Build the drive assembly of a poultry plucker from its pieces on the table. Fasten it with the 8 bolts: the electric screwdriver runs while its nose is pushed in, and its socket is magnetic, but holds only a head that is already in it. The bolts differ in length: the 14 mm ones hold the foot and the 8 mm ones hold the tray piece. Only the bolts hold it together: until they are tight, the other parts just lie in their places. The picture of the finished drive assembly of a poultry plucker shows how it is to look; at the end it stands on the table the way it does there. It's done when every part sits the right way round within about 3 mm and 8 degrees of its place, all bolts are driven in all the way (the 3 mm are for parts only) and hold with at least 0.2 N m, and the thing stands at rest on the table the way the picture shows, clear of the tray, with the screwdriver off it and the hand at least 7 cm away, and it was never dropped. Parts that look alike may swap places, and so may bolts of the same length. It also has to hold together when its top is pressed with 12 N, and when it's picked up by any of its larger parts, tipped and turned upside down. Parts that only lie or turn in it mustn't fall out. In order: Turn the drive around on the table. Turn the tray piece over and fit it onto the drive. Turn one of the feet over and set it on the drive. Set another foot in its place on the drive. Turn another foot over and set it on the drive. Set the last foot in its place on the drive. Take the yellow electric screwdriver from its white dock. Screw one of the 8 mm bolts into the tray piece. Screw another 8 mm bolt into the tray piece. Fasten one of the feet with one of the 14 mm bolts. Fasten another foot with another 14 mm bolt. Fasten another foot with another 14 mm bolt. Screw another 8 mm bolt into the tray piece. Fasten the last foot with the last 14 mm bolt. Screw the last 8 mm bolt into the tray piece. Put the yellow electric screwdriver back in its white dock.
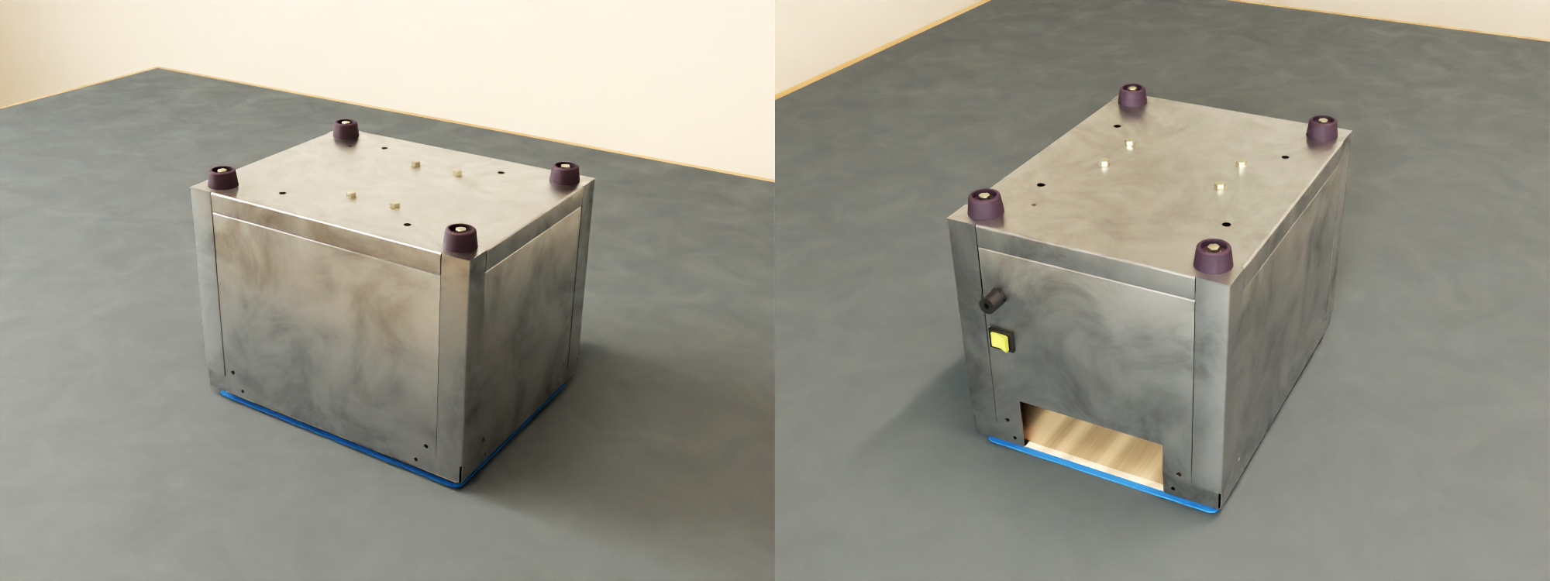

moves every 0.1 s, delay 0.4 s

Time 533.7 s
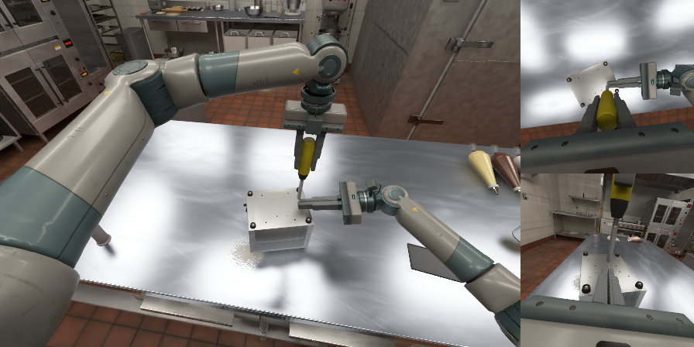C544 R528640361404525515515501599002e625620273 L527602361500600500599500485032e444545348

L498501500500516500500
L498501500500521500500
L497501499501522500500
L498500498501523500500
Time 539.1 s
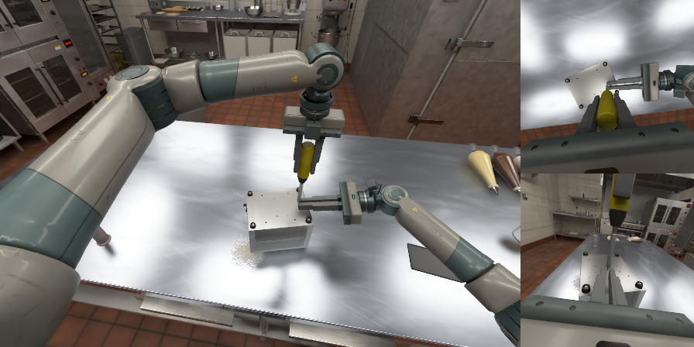C544 R528640361404525515515501599007e625620272 L527604361501600500599499486032e443547348

R499499499500500500503 L466510483
L470512483
L478513487
L486511491
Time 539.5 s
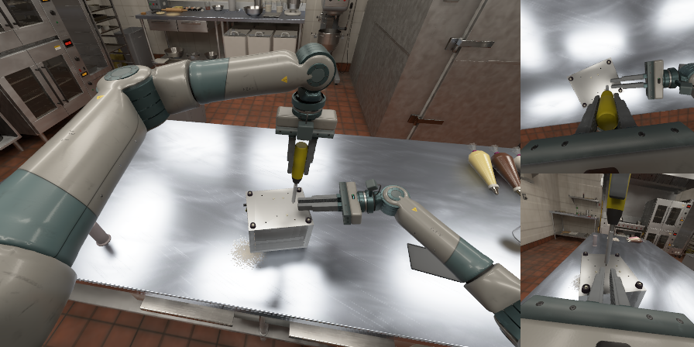C544 R528640361404524515515500599012e625621272 L520605359501600501599499486032e435548348

L493508495
L497505497
L499503497
L499501498
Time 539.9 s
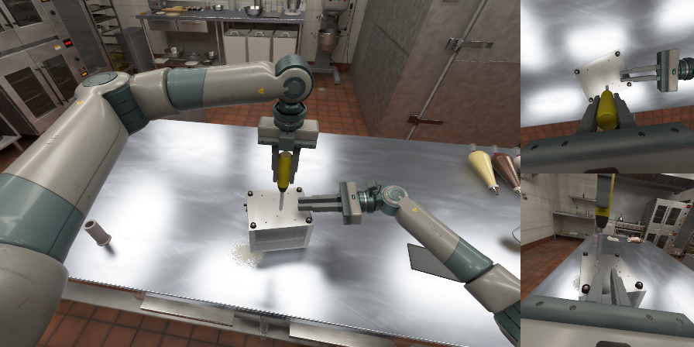C544 R528640361404524515515500599015e626621272 L512609355501600500599499486032e427551347

hold
hold
hold
hold
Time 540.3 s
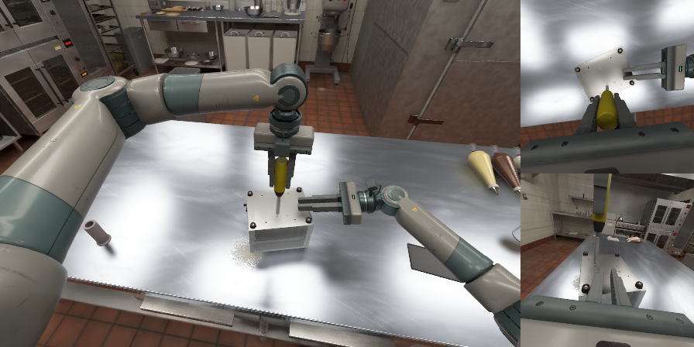C544 R528640361404524515515500599015e625621272 L511611354501600500599499486032e426552347

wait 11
L499499499
L498499500
L498500500
L498502500
hold
L499502499
L499501499
L499501499
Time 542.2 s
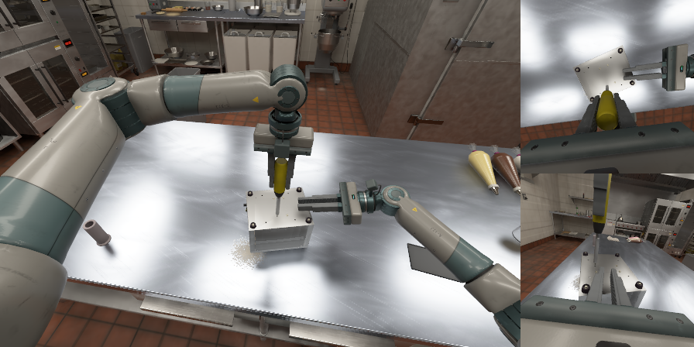C544 R528640361404524515515500599015e625621272 L511612354501600500599499486032e426552347

hold
L499500499
L499501499
L499502499
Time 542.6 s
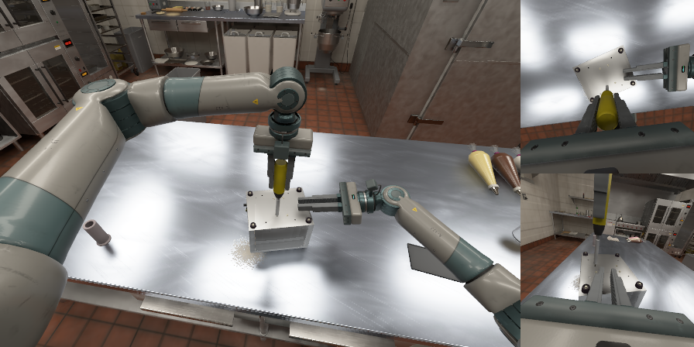C544 R528640361404524515515500599015e625621272 L511613354501600500599499486032e426553347

L500502499
L499498499
hold
hold
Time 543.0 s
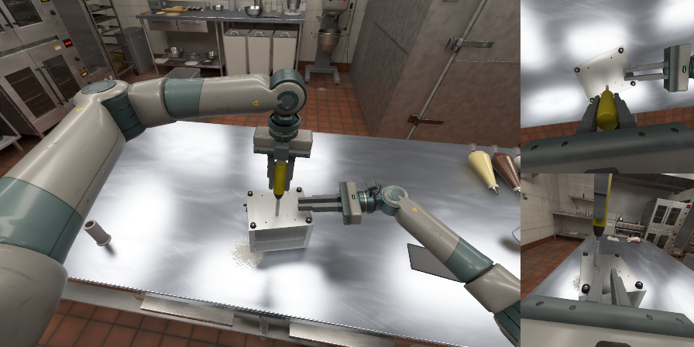C544 R528640361404524515515500599015e625621272 L511614354501600500599499486032e426553347

hold
hold
hold
hold
hold
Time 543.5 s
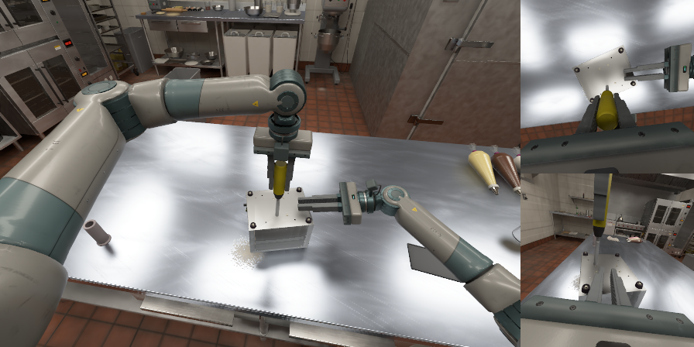C544 R528640361404524515515500599015e625621272 L511614354501600500599499486032e426553347

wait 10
L500500499
L500503499
L499505499
L499506499
hold
L499503499
hold
L499503499
